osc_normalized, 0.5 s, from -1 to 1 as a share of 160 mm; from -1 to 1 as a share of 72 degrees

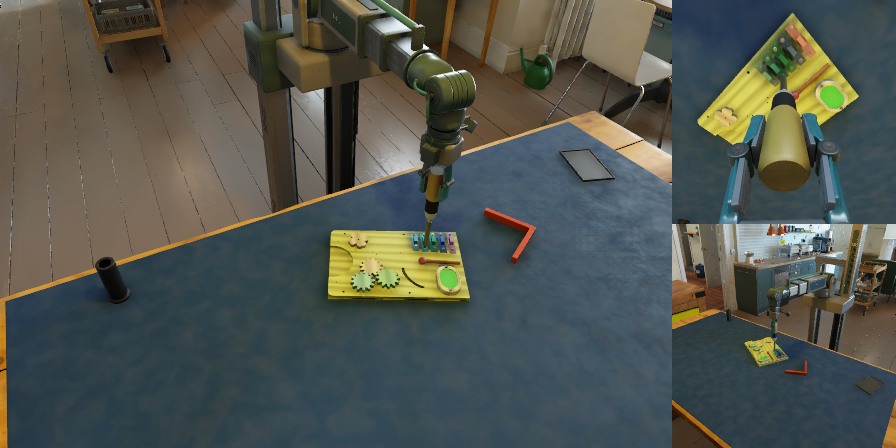R 659 -43 203, 0 0 -100, 94 34 0, 34. Base. Camera 1320 -602 872, -66 33 -67, 45 90 0

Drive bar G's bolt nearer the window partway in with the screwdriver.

[-0.001, 0.001, -0.042, 0.003, 0.007, -0.014, 0.49, 0.000, 0.000, 0.000]
